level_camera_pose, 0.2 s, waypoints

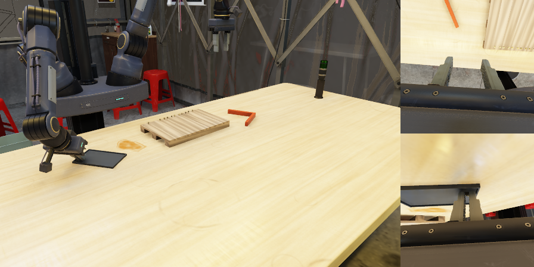R -397 459 874, 9 74 67, -99 0 14, 6. L 90 175 1332, 0 100 0, -77 0 -63, 48. Base. Camera 477, 0 40 92, 100 0 0
R401615469509574567401500514006 L522544583500600500423500437048 B500500500

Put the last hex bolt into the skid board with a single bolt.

R401612469509574567401500514000
